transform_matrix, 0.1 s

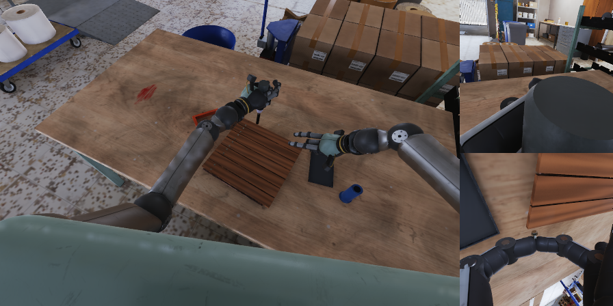R 587 -245 93, 36 41 -84, 12 87 48, 0, tips 0 -9 128, 23 89 140, 0 5 130, -23 78 145. L 733 -71 273, 76 -64 5, -64 -76 2, 0, tips 0 1 139, 23 31 53, 0 17 77, -23 34 48. Base. Camera 123 7 769, 51 7 -86, 14 -99 0
right matrix: -0.924 0.124 0.362 0.587 0.277 0.869 0.411 -0.245 -0.264 0.480 -0.837 0.093; gripper: 0.000; thumb: 0.000 -0.009 0.128; index: 0.023 0.089 0.140; middle: 0.000 0.005 0.130; ring: -0.023 0.078 0.145
left matrix: -0.019 -0.645 0.764 0.733 0.048 -0.764 -0.644 -0.071 0.999 0.024 0.045 0.273; gripper: 0.000; thumb: 0.000 0.001 0.139; index: 0.023 0.031 0.053; middle: 0.000 0.017 0.077; ring: -0.023 0.034 0.048
base: 0.000 0.000 0.000

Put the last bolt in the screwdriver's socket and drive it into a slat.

right matrix: -0.819 0.363 0.445 0.582 0.564 0.652 0.506 -0.227 -0.107 0.665 -0.739 0.103; thumb: 0.000 -0.006 0.126; middle: 0.000 0.001 0.127
left matrix: -0.015 -0.645 0.764 0.715 0.046 -0.764 -0.644 -0.089 0.999 0.025 0.041 0.288; thumb: 0.000 -0.012 0.133; index: 0.020 -0.010 0.021; middle: 0.003 -0.009 0.019; ring: -0.020 -0.012 0.019
